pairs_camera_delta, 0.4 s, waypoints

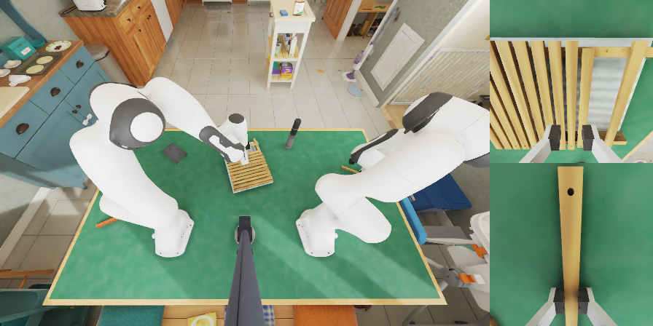R 698 61 979, -1 49 87, 46 -77 44, 15. L -23 -56 947, 5 49 87, -28 -83 48, 24. Head 0 60. Camera 1656, 0 -50 -87

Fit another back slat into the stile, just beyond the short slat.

R: position x=-8 y=-79 z=-133 rotation rx=+0.4 ry=-0.4 rz=+10.9 grip=-14 | L: position x=+0 y=+0 z=+0 | head pan=-0.1 tilt=+0.0
